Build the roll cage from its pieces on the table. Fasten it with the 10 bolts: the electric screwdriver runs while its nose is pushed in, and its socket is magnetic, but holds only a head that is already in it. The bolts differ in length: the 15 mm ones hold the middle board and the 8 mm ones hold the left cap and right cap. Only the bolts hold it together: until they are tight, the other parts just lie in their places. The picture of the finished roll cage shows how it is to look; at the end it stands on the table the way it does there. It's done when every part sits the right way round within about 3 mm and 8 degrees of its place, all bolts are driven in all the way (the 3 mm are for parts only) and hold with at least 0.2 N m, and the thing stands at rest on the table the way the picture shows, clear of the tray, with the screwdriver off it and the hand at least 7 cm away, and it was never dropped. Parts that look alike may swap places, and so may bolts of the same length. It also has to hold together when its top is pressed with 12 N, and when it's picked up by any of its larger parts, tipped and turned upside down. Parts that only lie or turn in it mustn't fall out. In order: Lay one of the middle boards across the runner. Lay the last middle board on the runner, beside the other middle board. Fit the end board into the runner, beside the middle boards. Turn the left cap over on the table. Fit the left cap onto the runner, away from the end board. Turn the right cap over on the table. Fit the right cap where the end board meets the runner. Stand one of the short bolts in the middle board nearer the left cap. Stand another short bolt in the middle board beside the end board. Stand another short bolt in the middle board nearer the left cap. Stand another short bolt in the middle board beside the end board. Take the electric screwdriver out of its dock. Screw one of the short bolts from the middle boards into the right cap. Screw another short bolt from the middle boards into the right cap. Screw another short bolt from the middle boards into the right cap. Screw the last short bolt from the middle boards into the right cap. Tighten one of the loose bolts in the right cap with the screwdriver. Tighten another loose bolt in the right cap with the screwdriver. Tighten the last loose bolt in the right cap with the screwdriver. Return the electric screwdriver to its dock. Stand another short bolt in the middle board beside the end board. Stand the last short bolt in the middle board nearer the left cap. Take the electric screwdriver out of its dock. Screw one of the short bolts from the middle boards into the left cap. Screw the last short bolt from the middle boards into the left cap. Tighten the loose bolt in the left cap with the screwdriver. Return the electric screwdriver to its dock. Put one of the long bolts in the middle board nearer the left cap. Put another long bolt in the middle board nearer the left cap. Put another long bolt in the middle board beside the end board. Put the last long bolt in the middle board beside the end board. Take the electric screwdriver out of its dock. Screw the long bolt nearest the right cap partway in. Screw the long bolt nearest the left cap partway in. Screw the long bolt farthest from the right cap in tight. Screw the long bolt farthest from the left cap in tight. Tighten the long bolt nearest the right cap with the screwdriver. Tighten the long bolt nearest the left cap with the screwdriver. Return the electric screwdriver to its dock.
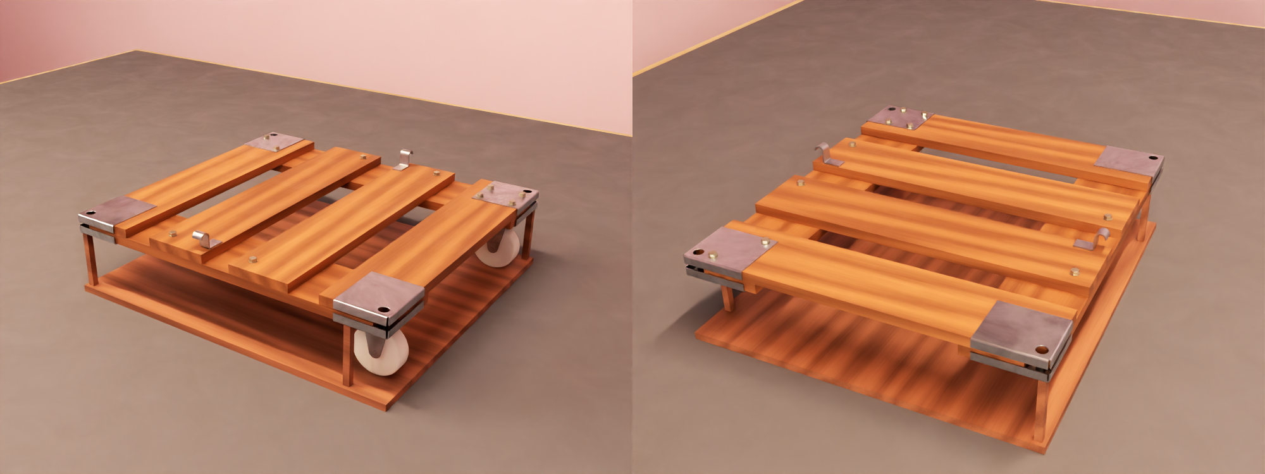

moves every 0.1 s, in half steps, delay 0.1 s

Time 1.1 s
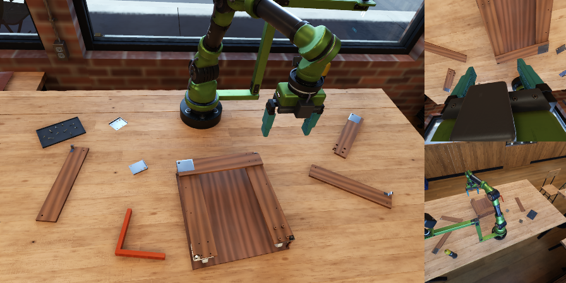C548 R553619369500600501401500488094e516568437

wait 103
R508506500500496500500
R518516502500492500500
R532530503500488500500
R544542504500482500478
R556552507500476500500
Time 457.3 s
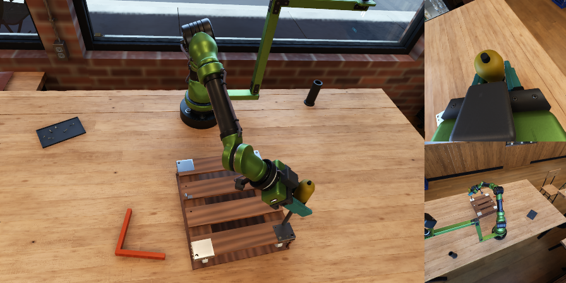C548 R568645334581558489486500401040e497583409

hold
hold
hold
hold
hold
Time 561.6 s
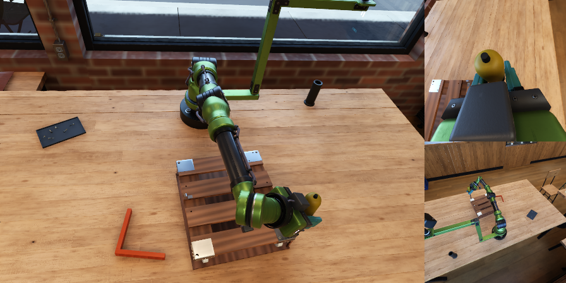C548 R569646329576557530537500407040e509616388

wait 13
R500508500500498500500
R500504500
R500502500500496500500
R500500500500492500500e533558489
R502500502e538568488
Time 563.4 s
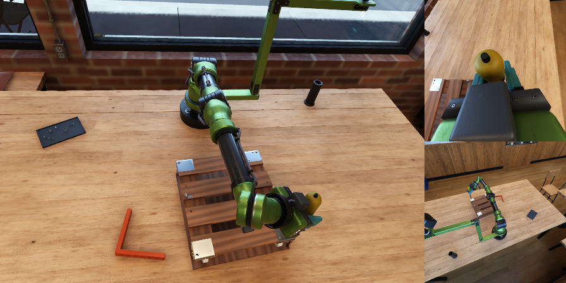C548 R569645329576557532539500408040e510618387

R501500504500496502500
R502500502500498500500
hold
hold
hold
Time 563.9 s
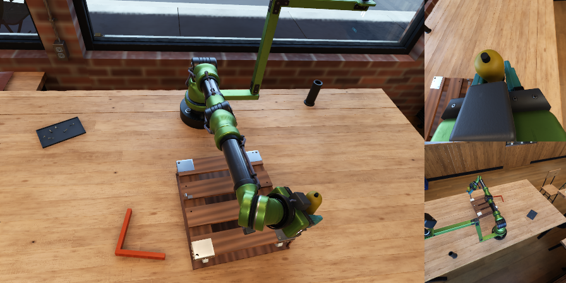C548 R569645330574558534542499409040e515626386

hold
hold
hold
hold
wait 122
R500498502e487474503
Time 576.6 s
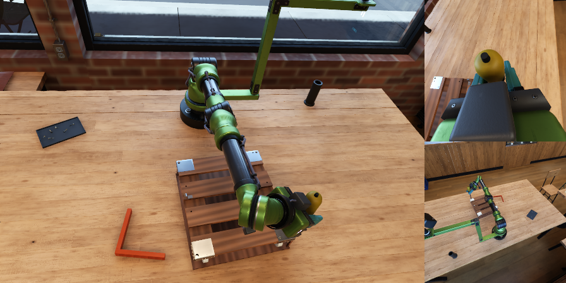C548 R569645330574558534542499409040e515626386

R500496502
R500494502500502500500e487476503
R500492502
R500490502
hold
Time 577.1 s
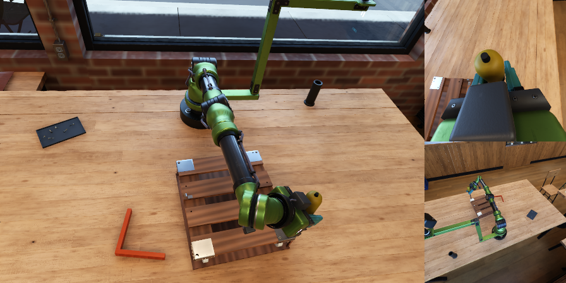C548 R569645330575558533541499409040e512621387

R498496500
hold
hold
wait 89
R500498500
R497494503
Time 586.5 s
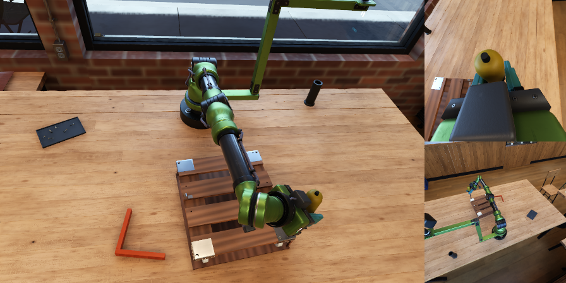C548 R569644330575558533541499409040e512621387

R497488512500502500500
R495482523502504500500
R493482531502504500500
R494488527500504500500
R496496518500504500500
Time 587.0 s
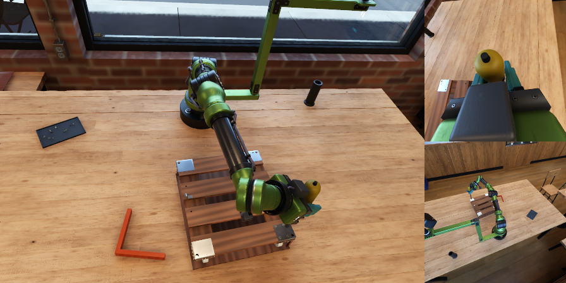C548 R568640335576557532539500408040e505607391

R498502510
hold
hold
hold
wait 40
R498504500
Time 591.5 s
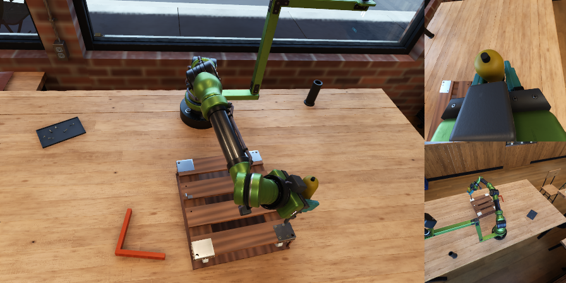C548 R568641337576557531537500407040e502602394

R498510500
R498510500
R498506500
R500506500
R500508500
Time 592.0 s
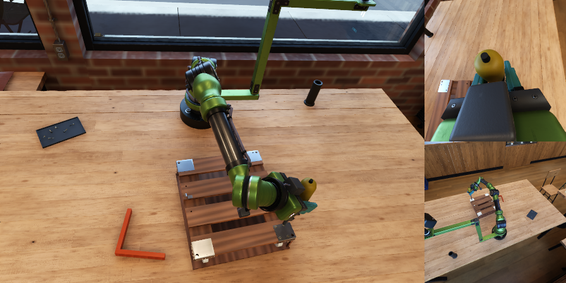C548 R567643337576557530537500407040e501603394

R500506500
R500506500
R500506500
R500508500
R500508500
hold
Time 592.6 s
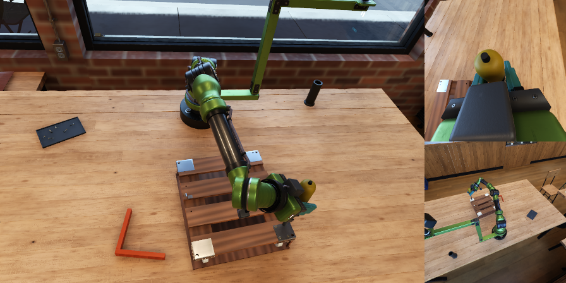C548 R568644337576557531537500407040e501603393

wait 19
R500504500
R500502500
R500506500
hold
R500508502
hold
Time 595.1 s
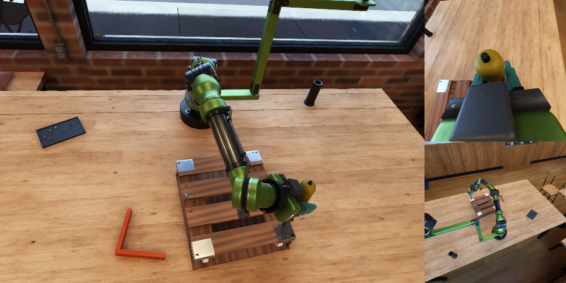C548 R568644337576557531537500407040e501603393

hold
R498506500
R498506498
hold
hold
R500508500
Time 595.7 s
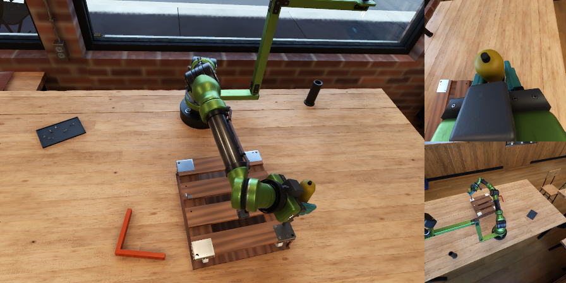C548 R567644337576557531537500407040e501603393

hold
R500506500
hold
hold
hold
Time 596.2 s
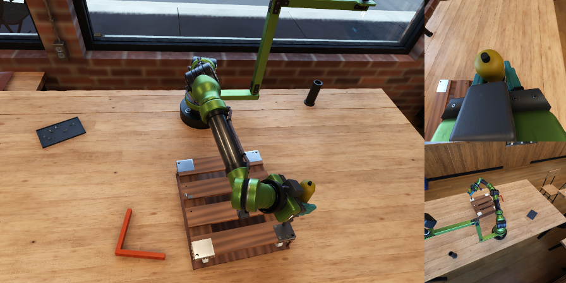C548 R568644337576557531537500407040e501603393

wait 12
R500506500
R500508500
R500510500
hold
hold
hold
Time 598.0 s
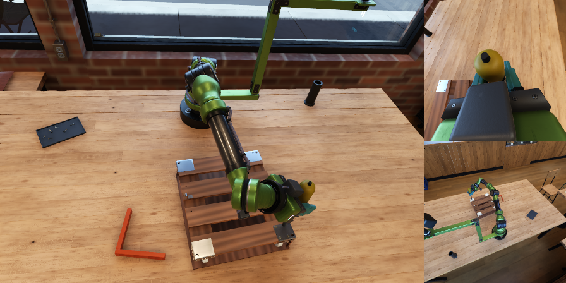C548 R568645337576557531537500407040e501603393

R500508500
hold
R500508502
hold
R500508500
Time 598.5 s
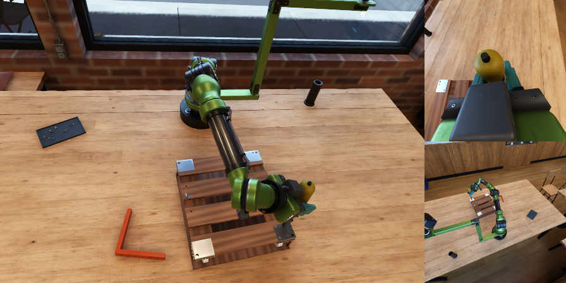C548 R568645337576557530537500407040e501603393

R500510500
hold
hold
hold
R502510500
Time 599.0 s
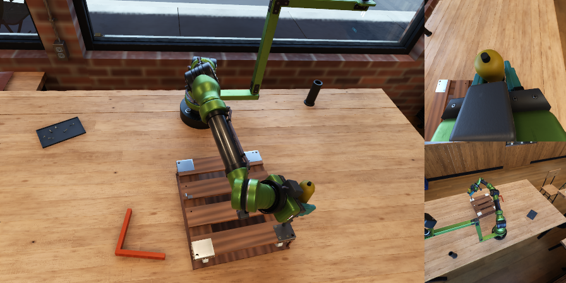C548 R568645337576557530537500407040e501603393

hold
hold
R500508500
hold
hold
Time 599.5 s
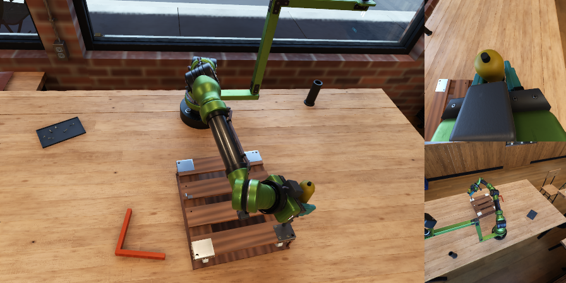C548 R568645337576557531538500408040e501603393

hold
hold
hold
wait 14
R500506500500498500500
R500504500
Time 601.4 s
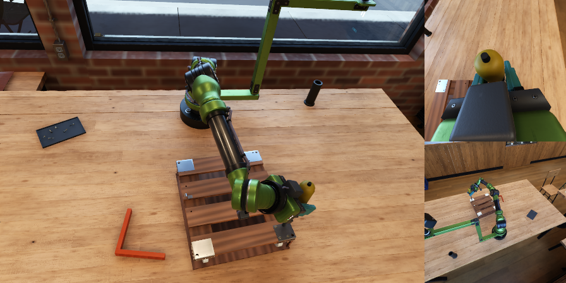C548 R568645337576557531537500407040e501603393

R500502500500496500500
R500498502500492500500
R500496502500492500500
R498496500500494500500
R500492500
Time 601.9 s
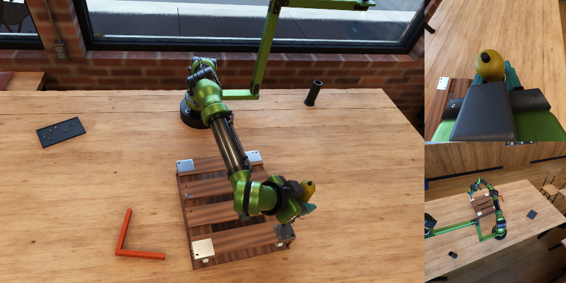C548 R567645337574557534542500409040e503606392

R500488500
R500488500500500500500
hold
hold
hold
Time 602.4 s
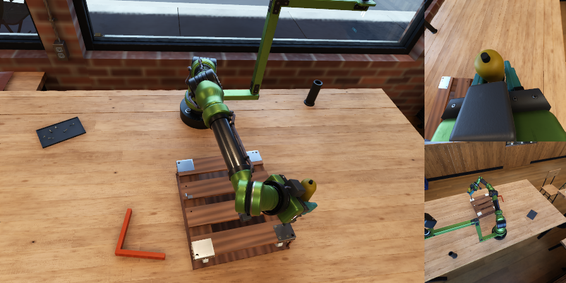C548 R567643337574557535543500410040e503607392

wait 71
R502496502
R505490507
R512484517500498500500
R527480535500494500500
R542482551500492500500
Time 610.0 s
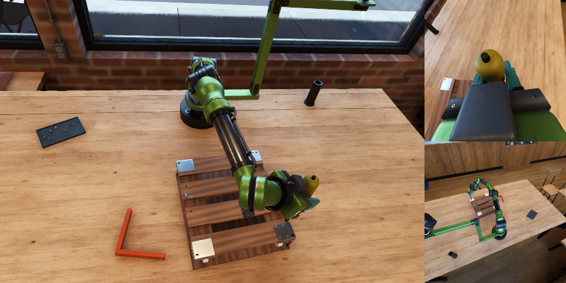C548 R570641340574557536544500410040e503604393

R551484563500492500500
R555488572500492500500
R556490578500490500500
R555492580500490500500
R555492582500490500500
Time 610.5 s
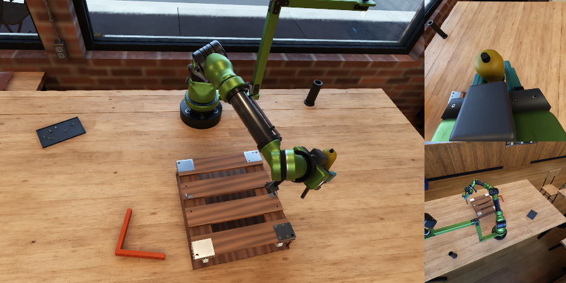C548 R584638359570557542551500414040e505593400

R553492584500490500500
R551492583500490500500
R550492585500490500500
R548490587500490500500
R543490588500490500500
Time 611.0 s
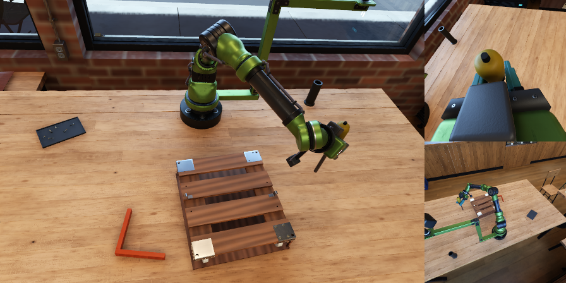C548 R598636382566557548559500419040e509584409

R541490589502490500500
R539490591502490500500
R539492591500490500500
R537492590500490500500
R532492592500490500500
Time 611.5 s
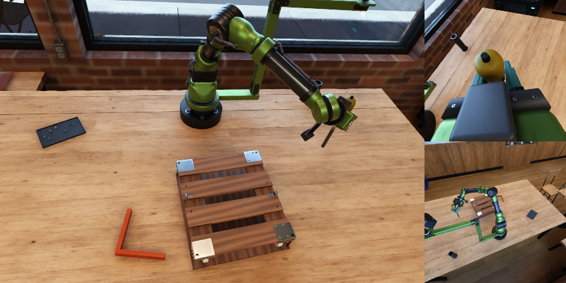C548 R609634406561557554566500425040e513578417

R529490591500490498500
R528492593500492498500
R528492595500492500500
R526492594500490500500
R524492592500490500500
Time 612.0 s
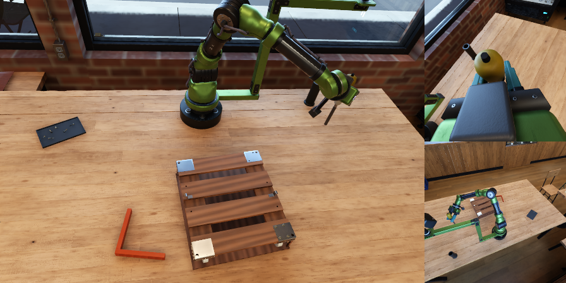C548 R617632432557557560572500431040e517573425

R522492593500490500500
R519492595500490500500
R515488594500490500500
R514488593500490500500
R513488595500490500500
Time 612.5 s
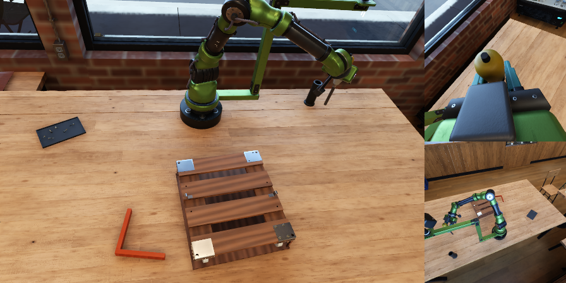C548 R622630457550557565579500438040e521571431

R514488593500490500500
R512490591500490498500
R509492588500492498500
R506496583500492500500
R504498573500492500500
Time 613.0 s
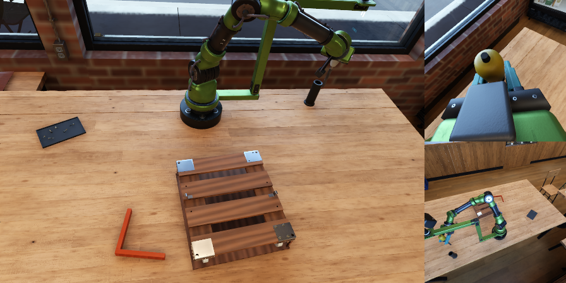C548 R625628483545557569584500445040e526570437

R503504558500494500500
R501508541500496500500
R499508522
hold
R500500502
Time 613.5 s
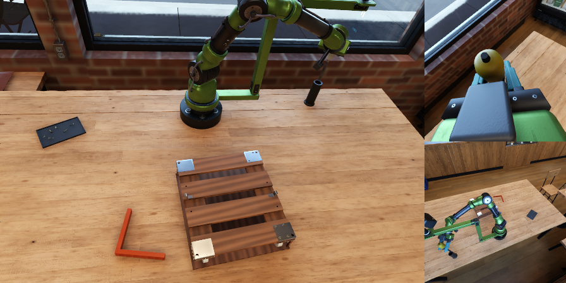C548 R626630494542557571586500449040e530571439

R500500500
hold
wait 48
R502502502
R505508507
R508514512
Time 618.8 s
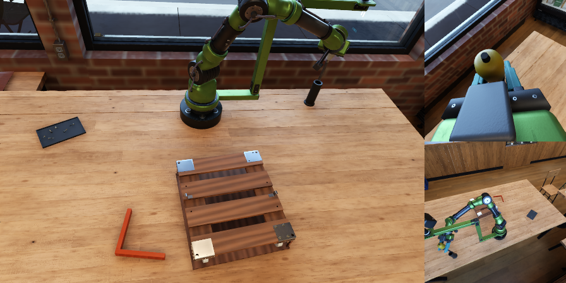C548 R626631495542557571586500449040e531571439

R509516514500500498500
R506522510
R502530502
R498544500
R498558500
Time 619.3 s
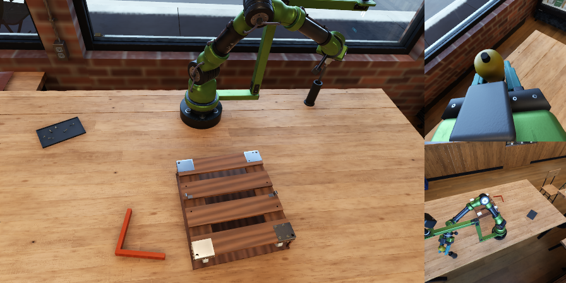C548 R628637497542557571586500449040e535574437

R498566500e527524480
R498566502
R498560502
R500550502
R500538500
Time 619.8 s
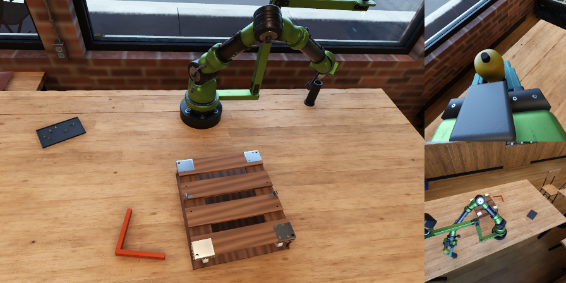C548 R627655498542557571586500449040e542581430

R498528500
R498518498
R500512498
R500510500
R500510500
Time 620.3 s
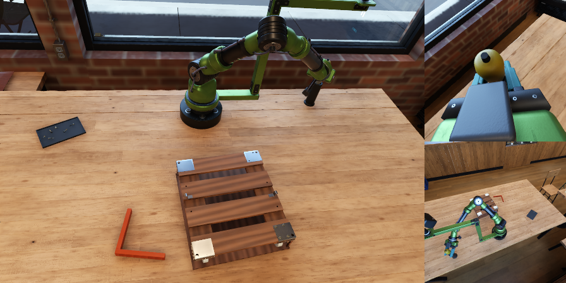C548 R627661497542557571586500449040e545586426

R500506500
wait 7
R498502502500500500530
hold
hold
hold
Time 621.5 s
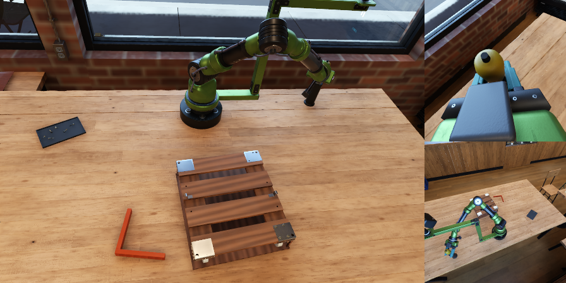C548 R628662497543557570586499449040e546587426

R500500500
hold
R500498498
R493488486
R486474472
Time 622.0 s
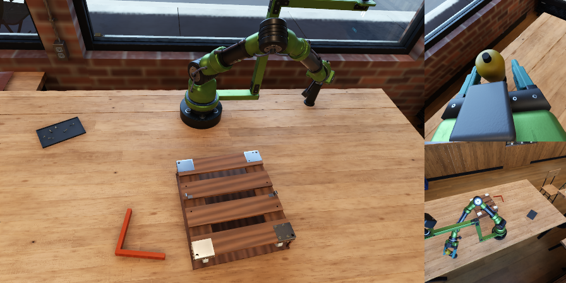C548 R627662497542557571586499449070e546587426

R478460460
R475452457
R478458462
R482468471
R485474476
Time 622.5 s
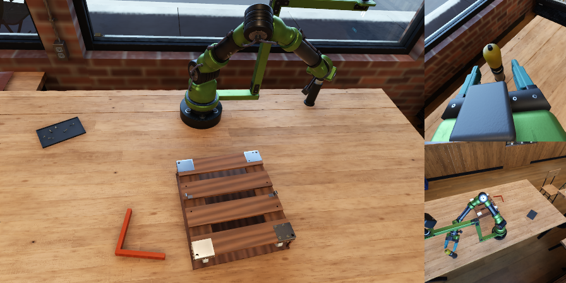C548 R621651487543557570586499449070e535579426

R488476479
R492484488
hold
R500500500
hold
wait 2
